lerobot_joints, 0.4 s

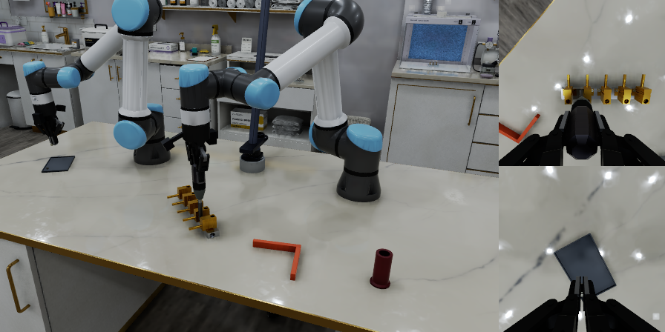R joints -79 -7 134 124 93 98, 247 -743 105, -7 4 -100, -6 100 4, 3. L joints 31 14 99 113 90 -12, 476 16 181, 0 0 -100, -68 -73 0, 34. Camera 1453 545 674, -86 -33 -39, -36 93 1
{"right_j1.pos": -78.7, "right_j2.pos": -6.5, "right_j3.pos": 133.6, "right_j4.pos": 124.2, "right_j5.pos": 93.4, "right_j6.pos": 97.8, "right_grip.pos": 3, "left_j1.pos": 30.8, "left_j2.pos": 14.1, "left_j3.pos": 99.0, "left_j4.pos": 113.1, "left_j5.pos": 90.0, "left_j6.pos": -12.0, "left_grip.pos": 40}

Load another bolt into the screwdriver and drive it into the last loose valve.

{"right_j1.pos": -72.0, "right_j2.pos": -6.6, "right_j3.pos": 132.9, "right_j4.pos": 117.3, "right_j5.pos": 85.4, "right_j6.pos": 89.9, "right_grip.pos": 0, "left_j1.pos": 30.7, "left_j2.pos": 12.7, "left_j3.pos": 96.6, "left_j4.pos": 109.4, "left_j5.pos": 89.9, "left_j6.pos": -12.1, "left_grip.pos": 0}
